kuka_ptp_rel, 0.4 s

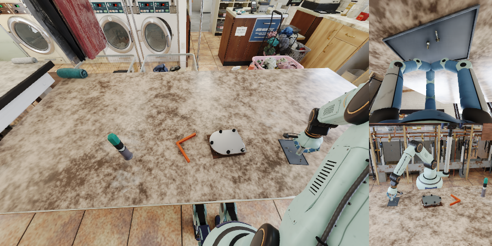R joints 44 33 97 -14 38 22, 320 -429 26, -13 -26 -96, 60 -79 13, 0, tips 0 -8 132, 8 5 132, -6 3 132. Torso joints 155. Base. Camera 57 207 639, 62 -3 -78, -4 -100 0

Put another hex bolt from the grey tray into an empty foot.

PTP_REL {A1 1.70, A2 -0.46, A3 -0.68, A4 14.45, A5 4.65, A6 -18.31}
GRIP(0.0)
